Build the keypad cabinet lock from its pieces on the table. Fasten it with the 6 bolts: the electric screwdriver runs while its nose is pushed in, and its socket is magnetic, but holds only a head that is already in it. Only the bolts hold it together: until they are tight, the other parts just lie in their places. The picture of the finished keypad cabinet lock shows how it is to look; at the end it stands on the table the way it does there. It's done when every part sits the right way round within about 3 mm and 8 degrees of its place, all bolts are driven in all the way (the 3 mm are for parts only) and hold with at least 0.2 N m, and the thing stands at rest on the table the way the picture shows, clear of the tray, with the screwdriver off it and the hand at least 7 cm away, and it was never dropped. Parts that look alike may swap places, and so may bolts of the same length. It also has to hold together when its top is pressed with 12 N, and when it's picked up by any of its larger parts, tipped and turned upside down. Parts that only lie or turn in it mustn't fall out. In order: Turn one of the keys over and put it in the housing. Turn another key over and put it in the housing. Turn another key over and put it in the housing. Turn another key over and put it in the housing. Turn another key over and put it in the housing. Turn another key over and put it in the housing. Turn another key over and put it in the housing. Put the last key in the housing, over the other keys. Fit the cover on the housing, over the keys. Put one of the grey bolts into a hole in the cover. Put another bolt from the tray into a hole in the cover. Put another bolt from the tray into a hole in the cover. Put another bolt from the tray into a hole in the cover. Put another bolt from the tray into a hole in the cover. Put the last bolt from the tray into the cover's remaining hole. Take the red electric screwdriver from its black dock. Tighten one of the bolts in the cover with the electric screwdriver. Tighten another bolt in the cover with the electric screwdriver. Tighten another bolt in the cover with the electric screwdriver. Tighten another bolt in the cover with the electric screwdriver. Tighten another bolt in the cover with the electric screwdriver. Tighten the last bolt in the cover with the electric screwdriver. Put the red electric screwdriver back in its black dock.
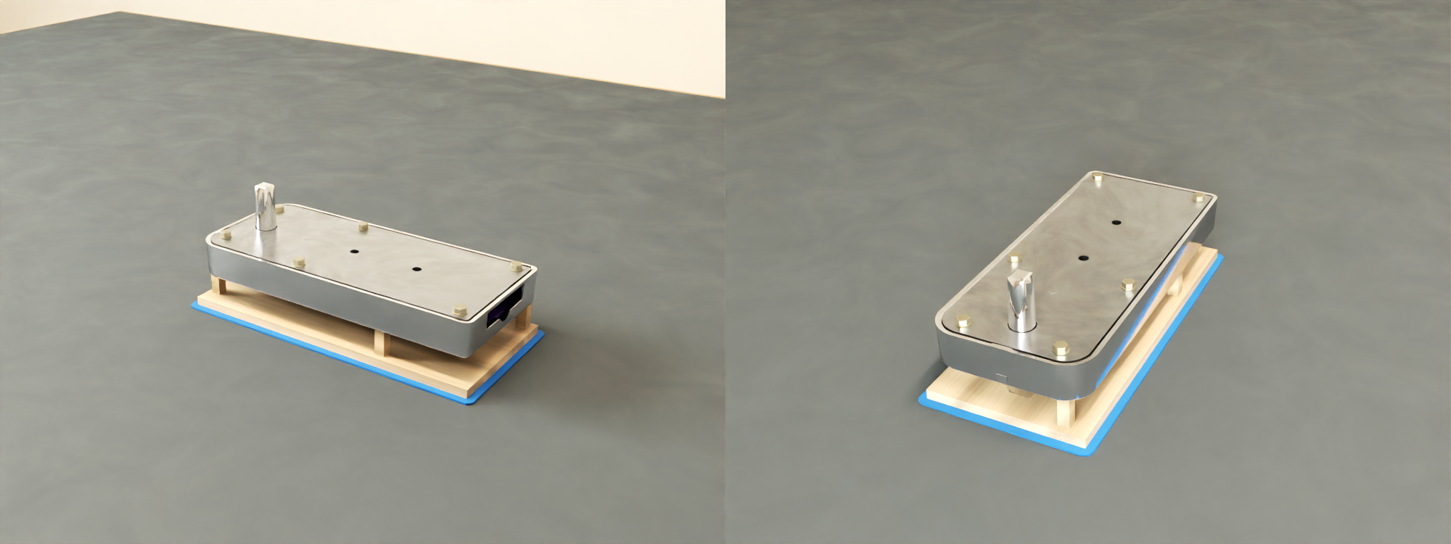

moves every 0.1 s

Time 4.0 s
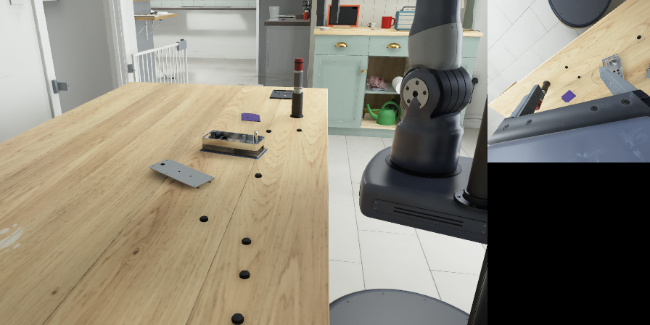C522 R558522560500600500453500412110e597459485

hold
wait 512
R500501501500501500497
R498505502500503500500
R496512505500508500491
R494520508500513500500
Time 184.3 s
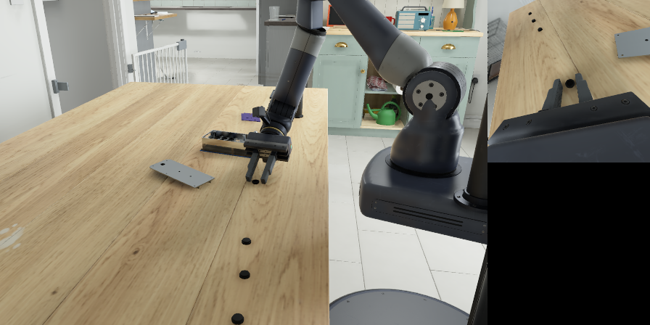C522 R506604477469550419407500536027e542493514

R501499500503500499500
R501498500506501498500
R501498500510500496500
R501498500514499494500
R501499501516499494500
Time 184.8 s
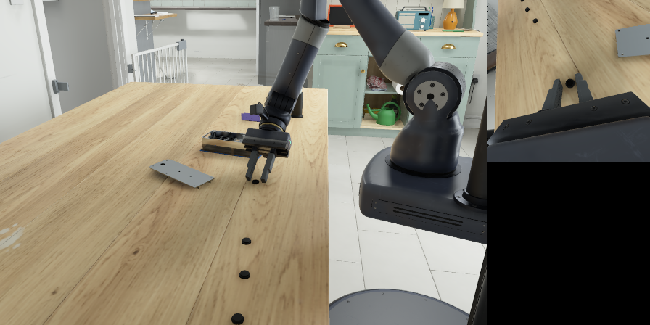C522 R506604477472563427407500536027e545486507

R502500502516499494500
R501500502516499494500
R501500501517499494500
R501501501517499494500
R501500501516499494500
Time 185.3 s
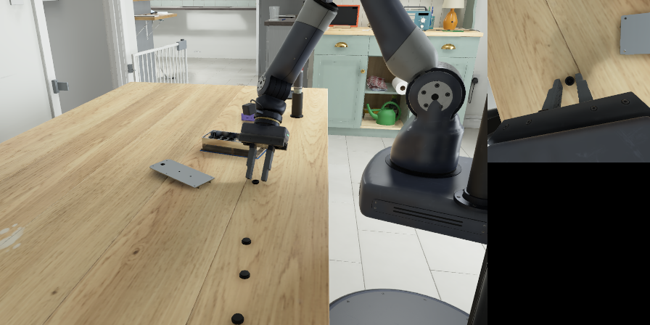C522 R506604478481584450406500534027e550478495

R501500502516499494500
R501500502517499494500
R501501501517499494500
R500500501516499494500
R501500502516499494500
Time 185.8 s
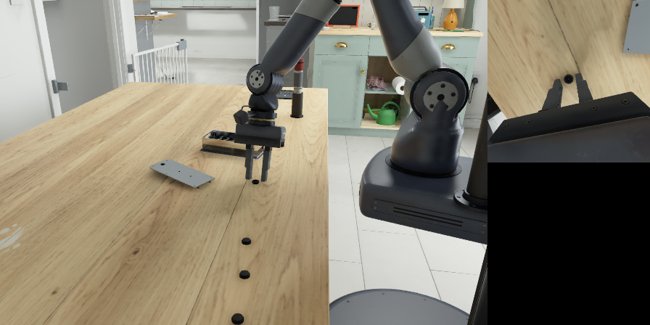C522 R506604479492597478405500532027e553474484

R502501502516499494500
R501501501514499495500
R501500501511499496503
R501500501506500498500
R500501501
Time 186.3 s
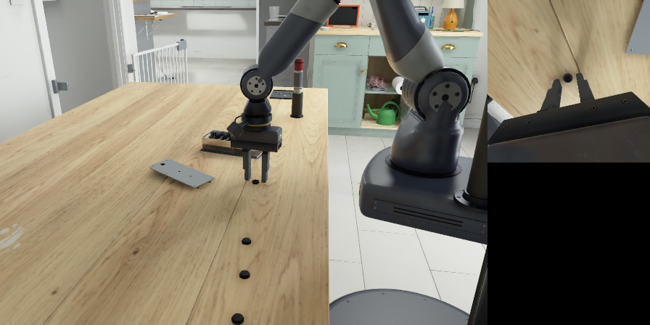C522 R506605479500600500405500531030e551474478

R501501501501500500497
R501501500
hold
hold
R501500500499500500497
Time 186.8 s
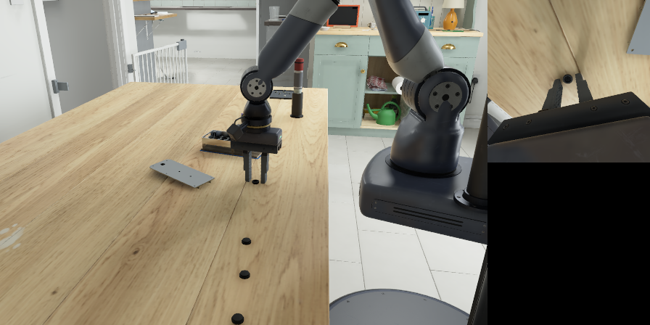C522 R506605479500600501405500531027e551475477

hold
R501500501500500500497
hold
R501499500500500500497
hold
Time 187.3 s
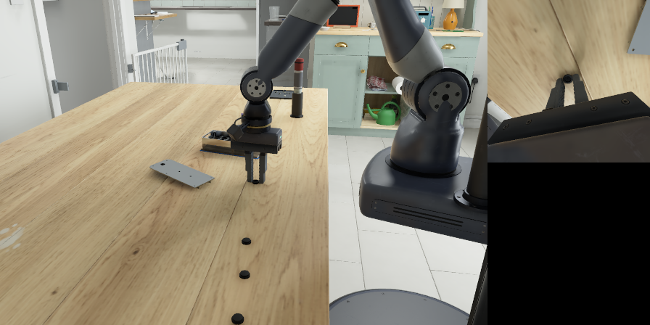C522 R506606479500600500405500531018e551475478

R500499500500500501497
hold
R501499501500500500500
hold
hold
R500497500
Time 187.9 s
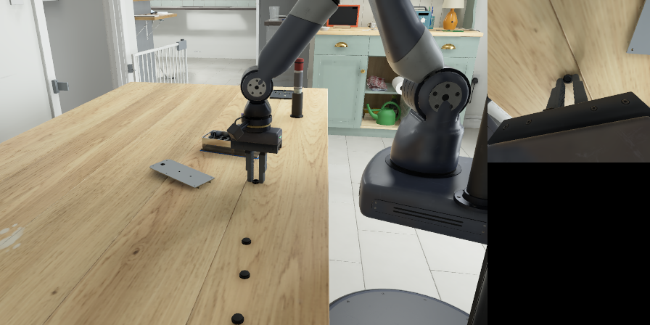C522 R506605479500600500405500531017e551475478

R500493502
R499487506
R496482512500499500500
R493478521
R491479529500499500500
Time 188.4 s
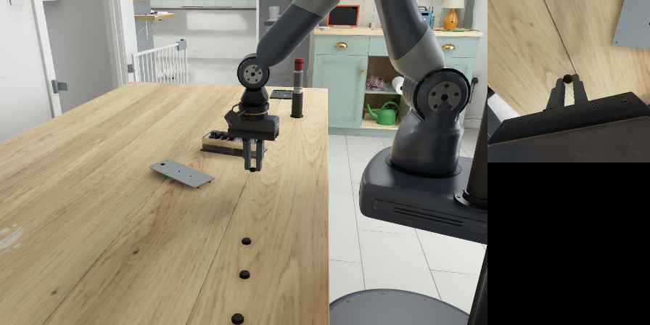C522 R504598484500600500405500530017e555472480

R488483536500499500500
R486488540500499500500
R484494543500498500500
R483498545
R483500545501499500500
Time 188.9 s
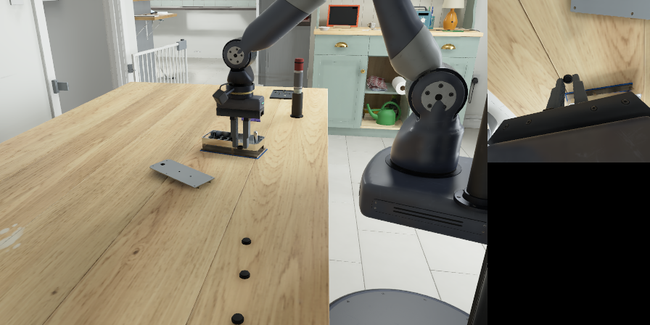C522 R496593506500600500404500528017e554474490

R484500544501499500500
R484500544500498500500
R485501542
R488503534
R492504524501499501500
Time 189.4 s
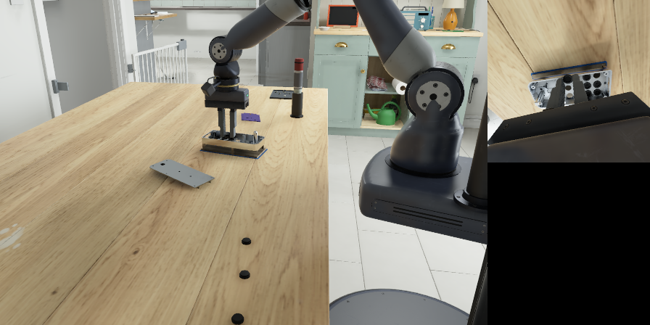C522 R487593528500600500403501526017e547482501

R495504514
R498503507
hold
hold
R501499500
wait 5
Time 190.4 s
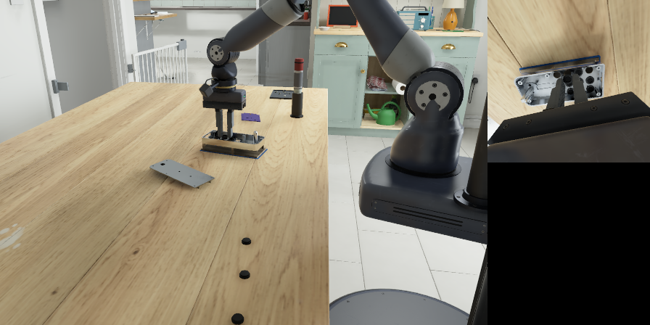C522 R486595532500600501403500525017e546484503

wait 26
R501501500
R501504500500500499500
R501505500
R501505499
R502504499
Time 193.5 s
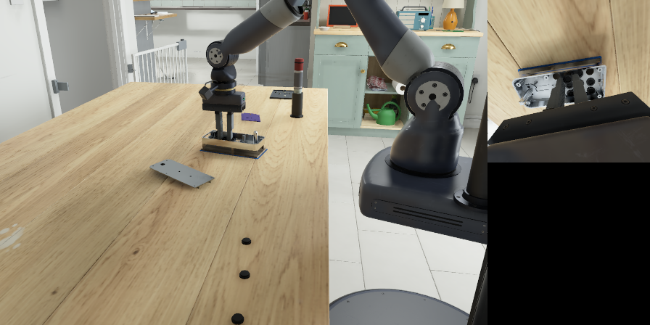C522 R486597532501600501403501525017e545485504

R501504500
R501504500
R501503500
hold
R501501500
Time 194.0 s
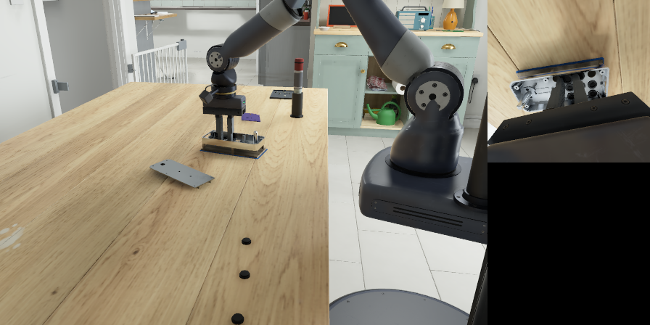C522 R486599532501600501403501525017e544486504

hold
hold
R501500500
hold
hold
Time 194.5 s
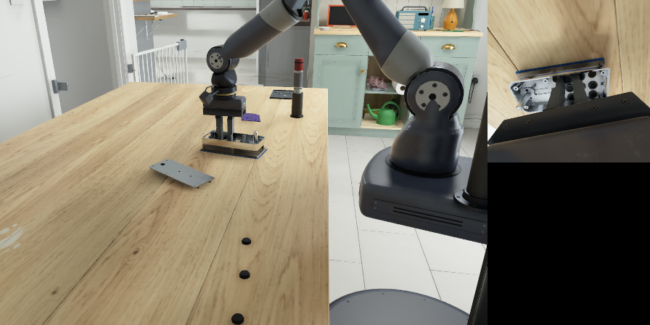C522 R486600532501600501403501525017e544486504

hold
hold
hold
hold
hold
hold
hold
hold
hold
hold
hold
hold
hold
R501499500500500500504
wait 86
R500497500
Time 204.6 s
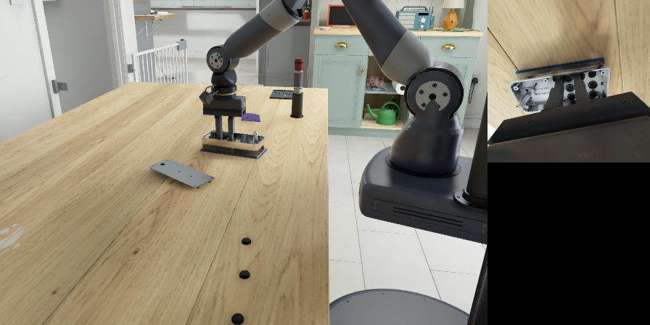C522 R486600532501600501403501525021e544486504

R500494500
R501489500
R501485497500500501504
R502482492
R502482483
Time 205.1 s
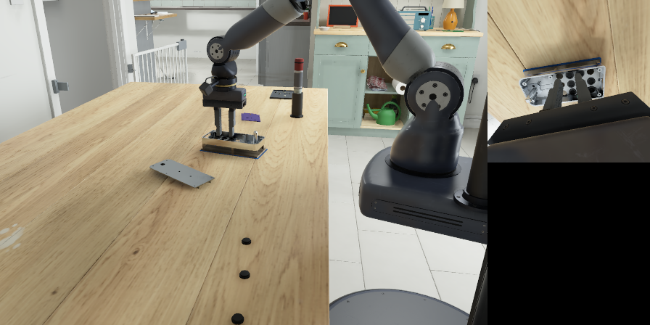C522 R486593530500600501403500525025e547483502

R503484473
R505487464500501499500
R507491457
R507496452499501500500
R507499451499501500505
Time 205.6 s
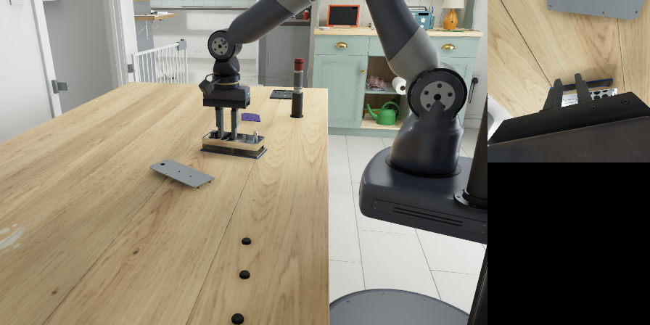C522 R489588508500600500404500526026e551476491

R506499452500501500504
R506499452500501500500
R506499451
R506500451499501500500
R506500452499502500503
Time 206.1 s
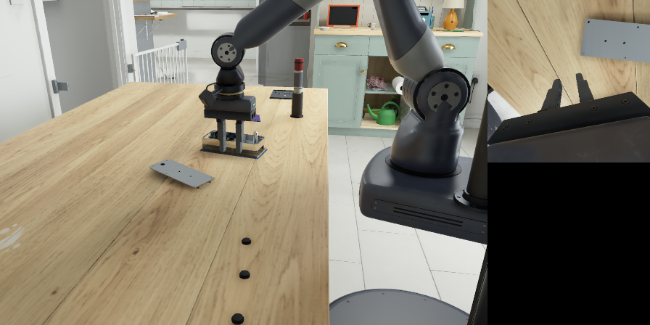C522 R492588482500600501404500528031e554473479

R506500452
R506500452
R506499451500501501500
R506499451500501501504
R506499452499501500500
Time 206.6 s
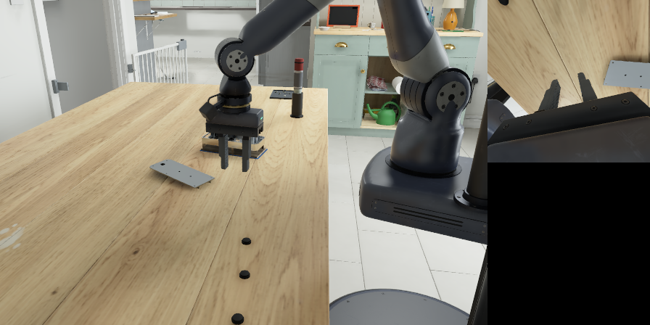C522 R495588455500600501405499530036e556472468

R506499452
R506499452499501500500
R506499452499501500503
R505502453500501500500
R505505454500501500500
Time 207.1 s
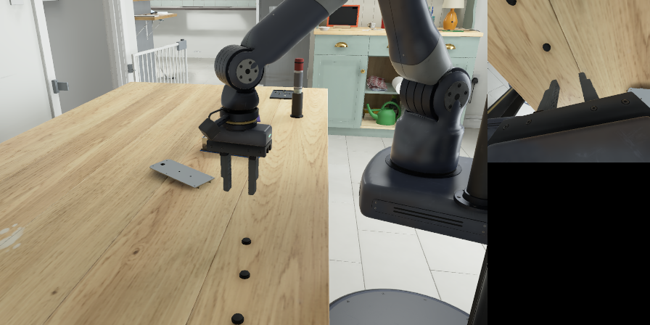C522 R497589429500600501405500532039e556474456

R506510459499501500500
R505514466499501500500
R503517475
R502516484
R501512492
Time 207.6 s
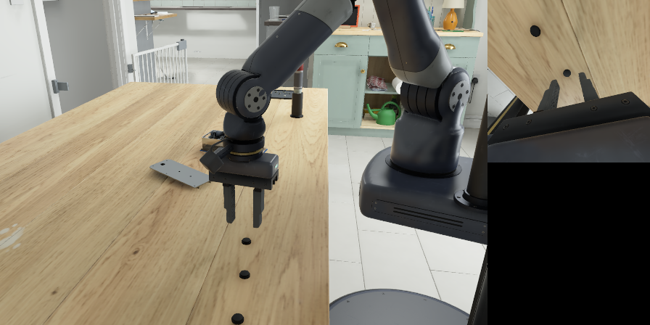C522 R499597414500600501406500533039e553480446

R501506498
R501502500
hold
hold
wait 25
R500500500500501500497
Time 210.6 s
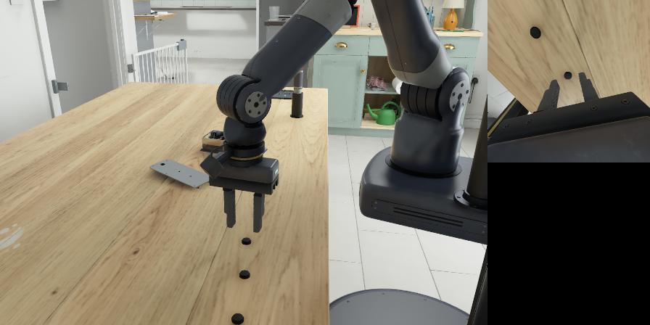C522 R499598414500600500406500533039e552480445

R501504500
R501509499
R501511499500500501497
R501510499
R501508499500500500497
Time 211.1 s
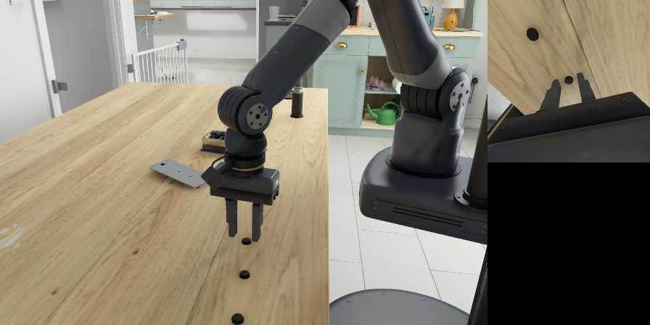C522 R499603413499600501406499534030e550483444

R501507499
R501505499500500500497
R501503500
R501502501
R501502501
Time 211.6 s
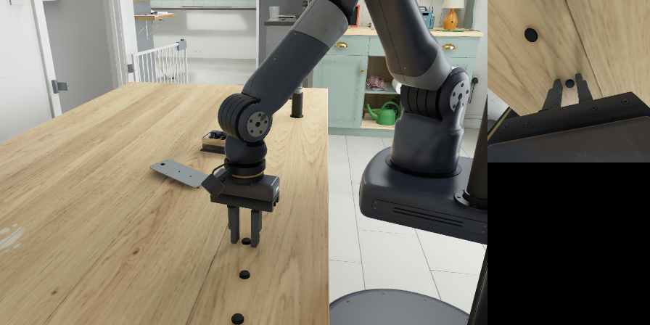C522 R500606413500600501406500534027e549484442

R500501500
R500501500
hold
R501500500499500500497
hold
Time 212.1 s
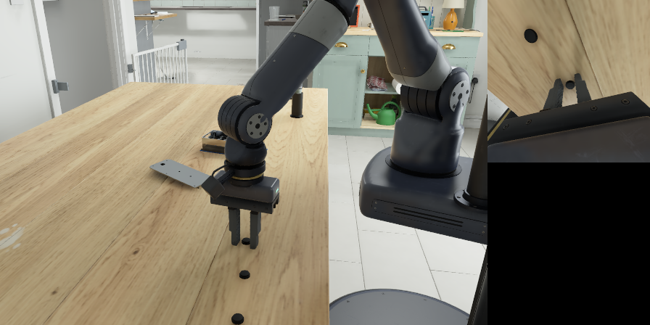C522 R500606412500600500406500534024e548485442

R501500501500500500497
hold
R501500501500500500497
hold
R500500501500500500497
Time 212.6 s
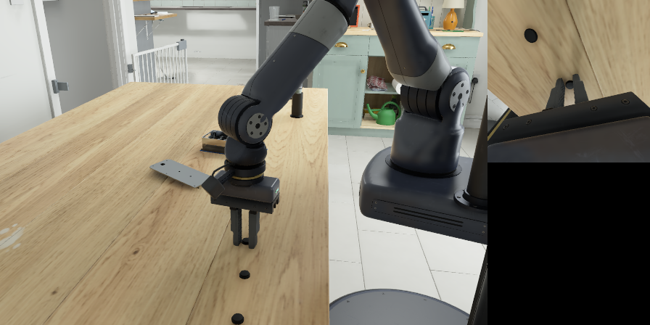C522 R500606413500600500406500534017e548484442

hold
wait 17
R501499501
R501496501499500501500
R501492504497500501500
R501486510494500502500
